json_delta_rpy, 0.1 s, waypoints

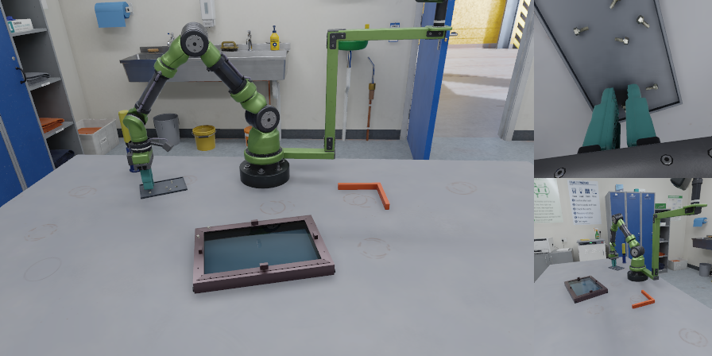R 110 -370 20, 0 0 -100, 96 29 0, 13. Camera 1145 189 581, -88 -14 -45, -14 99 -4

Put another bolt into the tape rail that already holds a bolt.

{"arm": {"position": {"x": 0.0, "y": -0.1, "z": -4.4}, "rotation": {"roll": 0.0, "pitch": 0.0, "yaw": -0.1}}}
